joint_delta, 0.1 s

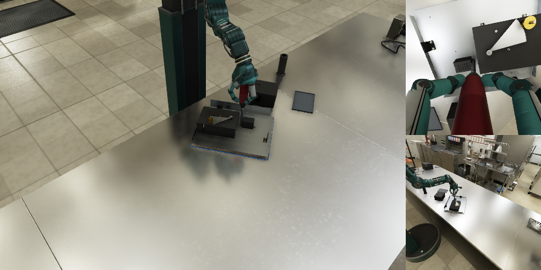R joints 30 19 84 17 -66 155, 508 -210 158, 2 1 -100, -99 12 -2, 28, tips 0 -23 151, 20 11 152, -19 11 151. Torso joints 799. Base. Camera 1154 -1002 932, -54 48 -69, 67 74 0

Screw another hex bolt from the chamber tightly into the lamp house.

R500498505500498501485t499527485i481477485m524474479 B500500500
